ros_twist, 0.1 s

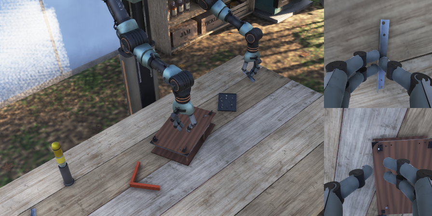R 596 -264 971, 0 0 -100, -94 -35 0, 16, tips 0 -17 146, 12 16 146, -12 16 146. L 382 408 815, -1 -2 -100, -35 -93 2, 0, tips 0 9 145, 12 -6 145, -12 -5 145. Base. Camera 1482 -993 2012, -64 45 -63, 63 78 -8

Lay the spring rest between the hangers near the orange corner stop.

right_twist: {linear: {x: 0.000, y: 0.000, z: 0.000}, angular: {x: 0.00, y: 0.00, z: 0.00}}
right_gripper: {position: 0.016}
right_thumb: {thumb_x: 0.000, thumb_y: 0.000, thumb_z: 0.000}
right_index: {index_x: 0.000, index_y: 0.000, index_z: 0.000}
right_middle: {middle_x: 0.000, middle_y: 0.000, middle_z: 0.000}
left_twist: {linear: {x: 0.063, y: -0.048, z: 0.079}, angular: {x: -0.10, y: 0.04, z: -1.24}}
left_gripper: {position: 0.000}
left_thumb: {thumb_x: 0.000, thumb_y: 0.000, thumb_z: 0.000}
left_index: {index_x: 0.000, index_y: 0.000, index_z: 0.000}
left_middle: {middle_x: 0.000, middle_y: 0.000, middle_z: 0.000}
cmd_vel: {linear: {x: 0.000, y: 0.000}, angular: {z: 0.00}}
